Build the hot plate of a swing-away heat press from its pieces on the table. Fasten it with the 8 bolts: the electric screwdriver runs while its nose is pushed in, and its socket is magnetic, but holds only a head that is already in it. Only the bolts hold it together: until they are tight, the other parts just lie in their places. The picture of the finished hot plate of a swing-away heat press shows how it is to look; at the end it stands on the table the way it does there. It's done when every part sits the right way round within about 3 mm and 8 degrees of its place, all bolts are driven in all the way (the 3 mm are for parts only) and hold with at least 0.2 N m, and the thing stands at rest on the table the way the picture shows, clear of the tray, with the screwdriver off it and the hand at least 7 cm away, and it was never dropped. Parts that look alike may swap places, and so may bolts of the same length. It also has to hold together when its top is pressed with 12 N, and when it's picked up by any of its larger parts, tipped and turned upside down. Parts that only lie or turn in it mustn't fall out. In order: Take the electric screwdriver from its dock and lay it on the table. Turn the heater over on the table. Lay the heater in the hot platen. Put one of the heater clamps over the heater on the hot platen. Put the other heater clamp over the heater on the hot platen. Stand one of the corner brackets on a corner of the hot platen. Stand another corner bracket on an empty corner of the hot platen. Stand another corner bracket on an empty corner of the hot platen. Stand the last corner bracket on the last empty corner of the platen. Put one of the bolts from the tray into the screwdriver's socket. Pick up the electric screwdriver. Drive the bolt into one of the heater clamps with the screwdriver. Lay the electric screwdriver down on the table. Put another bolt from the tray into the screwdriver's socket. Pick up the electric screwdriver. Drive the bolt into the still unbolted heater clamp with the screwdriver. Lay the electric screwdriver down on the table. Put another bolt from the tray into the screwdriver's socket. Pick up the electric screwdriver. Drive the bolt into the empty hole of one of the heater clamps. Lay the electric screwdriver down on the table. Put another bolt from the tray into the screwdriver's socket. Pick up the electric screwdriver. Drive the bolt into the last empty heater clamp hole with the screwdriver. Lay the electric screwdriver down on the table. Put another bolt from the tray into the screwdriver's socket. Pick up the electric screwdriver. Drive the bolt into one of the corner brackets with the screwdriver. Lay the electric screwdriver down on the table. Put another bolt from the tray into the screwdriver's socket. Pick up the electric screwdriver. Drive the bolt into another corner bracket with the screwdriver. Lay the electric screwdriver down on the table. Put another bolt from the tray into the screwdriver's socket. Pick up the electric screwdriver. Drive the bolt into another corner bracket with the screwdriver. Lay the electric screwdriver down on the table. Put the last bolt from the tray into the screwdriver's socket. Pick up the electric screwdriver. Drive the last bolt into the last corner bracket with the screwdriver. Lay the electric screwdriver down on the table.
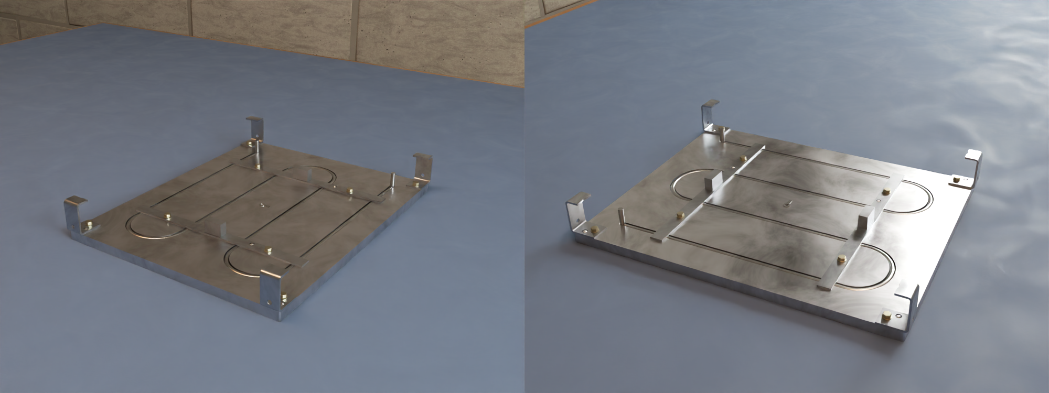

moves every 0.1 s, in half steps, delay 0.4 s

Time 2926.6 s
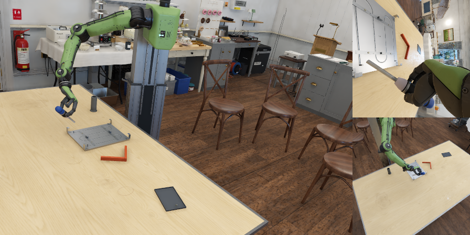C524 R378685633474575439593502464026t516527624i524568626m506568625r490543556e374595718

R475516530516532489500
R475514530514532488500
R477516530514532488500
R477514528512534488500
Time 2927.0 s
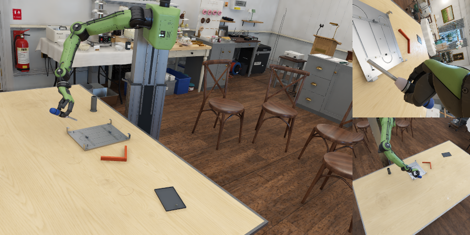C524 R371690640470585456583501445026t516527624i524568626m506568625r490543556e373593719

R479514529510534488500
R477512528510534488500
R479512529510534488500
R479512529508534489500
